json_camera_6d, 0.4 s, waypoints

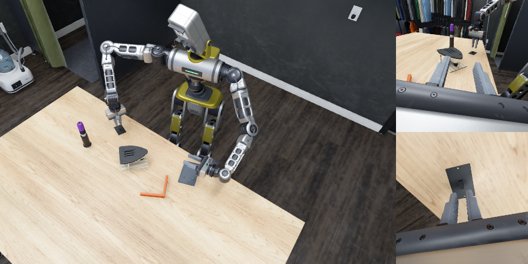R -491 -56 1851, -5 65 76, -83 40 -39, 16. L -52 142 1557, -89 -37 25, 43 -58 69, 44. Base. Camera 2222, 5 -64 -76
{"right": {"position": [-0.491, -0.056, 1.851], "rotation": [0.556, 0.648, -0.521, -0.830, 0.397, -0.393], "gripper": 0.016}, "left": {"position": [-0.052, 0.142, 1.557], "rotation": [0.113, -0.729, -0.675, 0.434, -0.575, 0.694], "gripper": 0.044}, "base": [0.000, 0.000, 0.000]}

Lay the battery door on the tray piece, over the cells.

{"right": {"position": [-0.490, -0.023, 1.878], "rotation": [0.548, 0.657, -0.517, -0.835, 0.396, -0.382], "gripper": 0.016}, "left": {"position": [-0.052, 0.142, 1.557], "rotation": [0.113, -0.729, -0.675, 0.433, -0.575, 0.694], "gripper": 0.044}, "base": [0.000, 0.000, 0.000]}
